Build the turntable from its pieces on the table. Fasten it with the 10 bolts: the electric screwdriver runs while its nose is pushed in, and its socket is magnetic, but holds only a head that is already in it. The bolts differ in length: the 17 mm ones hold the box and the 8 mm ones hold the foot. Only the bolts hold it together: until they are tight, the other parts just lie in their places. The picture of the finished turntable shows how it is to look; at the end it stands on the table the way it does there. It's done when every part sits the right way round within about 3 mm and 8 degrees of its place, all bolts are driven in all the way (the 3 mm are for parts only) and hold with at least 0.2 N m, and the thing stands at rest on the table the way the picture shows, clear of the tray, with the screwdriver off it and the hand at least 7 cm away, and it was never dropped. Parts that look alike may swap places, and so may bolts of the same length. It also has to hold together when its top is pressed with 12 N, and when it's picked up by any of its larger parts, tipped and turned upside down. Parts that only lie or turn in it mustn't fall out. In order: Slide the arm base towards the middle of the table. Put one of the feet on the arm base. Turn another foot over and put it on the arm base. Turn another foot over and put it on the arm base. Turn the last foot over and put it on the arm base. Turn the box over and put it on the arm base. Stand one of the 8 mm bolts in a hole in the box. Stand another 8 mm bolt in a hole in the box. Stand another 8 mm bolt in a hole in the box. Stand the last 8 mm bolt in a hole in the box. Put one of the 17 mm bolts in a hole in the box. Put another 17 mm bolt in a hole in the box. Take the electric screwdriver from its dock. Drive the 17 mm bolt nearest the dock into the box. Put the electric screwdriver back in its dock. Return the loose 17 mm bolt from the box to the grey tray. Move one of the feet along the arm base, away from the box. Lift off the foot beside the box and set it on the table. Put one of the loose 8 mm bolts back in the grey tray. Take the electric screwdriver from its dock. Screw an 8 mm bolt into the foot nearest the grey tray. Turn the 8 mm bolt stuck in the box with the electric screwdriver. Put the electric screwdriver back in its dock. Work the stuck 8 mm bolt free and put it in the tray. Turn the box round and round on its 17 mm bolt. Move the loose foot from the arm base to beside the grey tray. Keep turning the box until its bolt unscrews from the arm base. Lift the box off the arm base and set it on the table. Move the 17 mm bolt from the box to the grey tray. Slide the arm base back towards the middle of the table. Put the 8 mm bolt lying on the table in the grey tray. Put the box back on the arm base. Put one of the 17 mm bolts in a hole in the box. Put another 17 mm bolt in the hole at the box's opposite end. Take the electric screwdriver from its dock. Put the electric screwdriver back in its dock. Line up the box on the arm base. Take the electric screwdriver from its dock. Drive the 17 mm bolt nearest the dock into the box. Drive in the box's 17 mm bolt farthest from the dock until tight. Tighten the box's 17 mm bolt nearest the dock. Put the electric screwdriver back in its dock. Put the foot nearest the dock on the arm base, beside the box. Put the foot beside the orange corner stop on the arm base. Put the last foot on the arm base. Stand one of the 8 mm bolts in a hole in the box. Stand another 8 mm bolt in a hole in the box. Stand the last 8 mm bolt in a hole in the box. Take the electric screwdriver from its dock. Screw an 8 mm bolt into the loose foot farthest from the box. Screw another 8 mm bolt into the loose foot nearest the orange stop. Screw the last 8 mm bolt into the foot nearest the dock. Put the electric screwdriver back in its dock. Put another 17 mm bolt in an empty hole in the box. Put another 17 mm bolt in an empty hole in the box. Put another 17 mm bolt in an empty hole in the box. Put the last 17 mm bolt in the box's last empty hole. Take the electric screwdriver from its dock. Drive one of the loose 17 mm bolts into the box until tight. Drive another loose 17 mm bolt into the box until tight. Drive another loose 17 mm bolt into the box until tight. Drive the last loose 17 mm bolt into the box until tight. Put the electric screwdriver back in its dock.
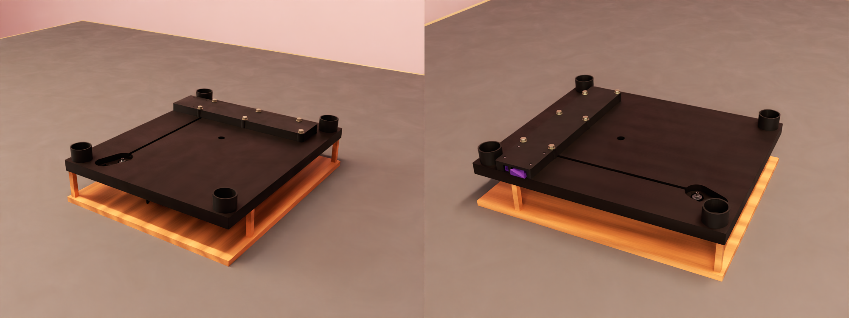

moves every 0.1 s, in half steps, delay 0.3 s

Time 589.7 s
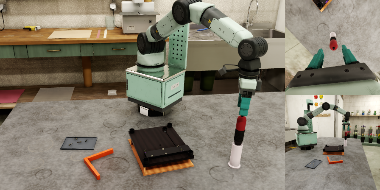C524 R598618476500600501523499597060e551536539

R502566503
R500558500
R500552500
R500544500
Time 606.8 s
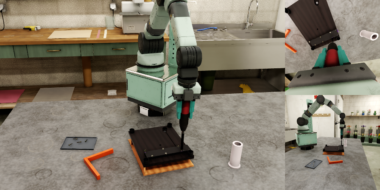C524 R545626479499600500600501507034e533520545

hold
hold
hold
hold
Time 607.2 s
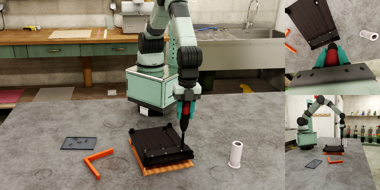C524 R545626479499600500600501507034e533521545

hold
hold
hold
hold
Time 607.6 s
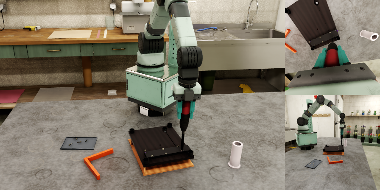C524 R545626479499600500600501507034e533521545

hold
hold
R500506500500500500500
hold
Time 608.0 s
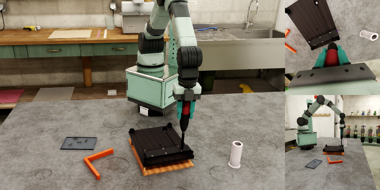C524 R545626479499600500600501507034e533521545

R501504502
hold
hold
R499508503
